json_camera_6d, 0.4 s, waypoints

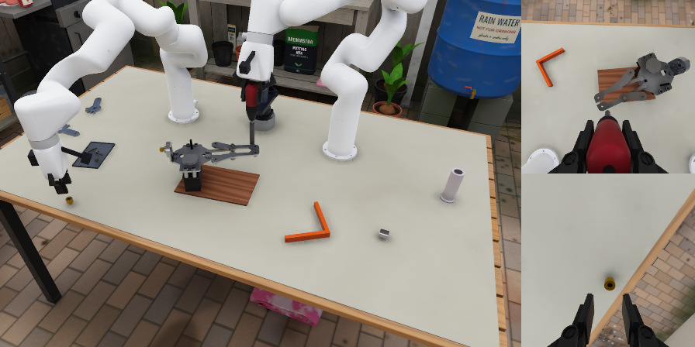R -600 27 1214, 0 77 64, 14 63 -76, 37. L -26 -238 1209, -14 94 32, -94 -23 26, 36. Camera 881, 0 -77 -64
{"right": {"position": [-0.600, 0.027, 1.214], "rotation": [0.989, -0.094, 0.110, 0.145, 0.630, -0.763], "gripper": 0.037}, "left": {"position": [-0.026, -0.238, 1.209], "rotation": [-0.316, 0.260, -0.912, -0.938, -0.232, 0.259], "gripper": 0.036}}

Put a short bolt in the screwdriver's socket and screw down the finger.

{"right": {"position": [-0.600, 0.027, 1.213], "rotation": [0.989, -0.094, 0.110, 0.145, 0.629, -0.764], "gripper": 0.037}, "left": {"position": [-0.024, -0.228, 1.212], "rotation": [-0.317, 0.260, -0.912, -0.938, -0.232, 0.259], "gripper": 0.000}}
